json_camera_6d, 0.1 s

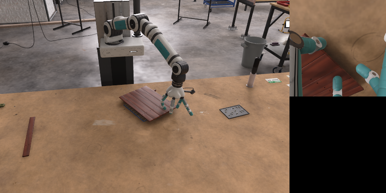R 160 69 1332, -11 87 48, -77 23 -59, 69, tips 0 -43 145, 112 -36 130, 24 34 145, -25 34 144, -113 -37 129. Base. Camera 864, 0 -83 -56
{"arm": {"position": [0.160, 0.069, 1.332], "rotation": [0.626, 0.434, -0.648, -0.772, 0.226, -0.594], "gripper": 0.069, "thumb": [0.000, -0.043, 0.145], "index": [0.112, -0.036, 0.130], "middle": [0.024, 0.034, 0.145], "ring": [-0.025, 0.034, 0.144], "little": [-0.113, -0.037, 0.129]}, "base": [0.000, 0.000, 0.000]}

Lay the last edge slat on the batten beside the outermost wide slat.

{"arm": {"position": [0.159, 0.051, 1.337], "rotation": [0.626, 0.432, -0.650, -0.774, 0.236, -0.588], "gripper": 0.068, "thumb": [0.000, -0.042, 0.145], "index": [0.113, -0.036, 0.129], "middle": [0.024, 0.034, 0.145], "ring": [-0.025, 0.034, 0.144], "little": [-0.113, -0.037, 0.129]}, "base": [0.000, 0.000, 0.000]}
